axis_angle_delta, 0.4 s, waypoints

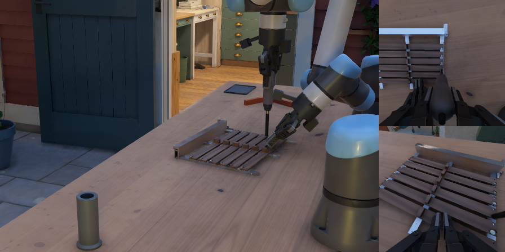R 307 1 39, 63 18 -76, 26 -97 -1, 6. L 354 -100 186, 0 1 -100, -14 -99 -1, 34. Camera 13 1418 513, 35 -89 -29, -93 -37 1

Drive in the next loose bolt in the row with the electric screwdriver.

right position: 0.1 0.0 -0.3; rotation: -0.13 0.98 -0.13 1.1; gripper: 0.8
left position: -0.1 0.0 -0.4; rotation: -0.05 0.99 -0.15 0.2; gripper: 2.4
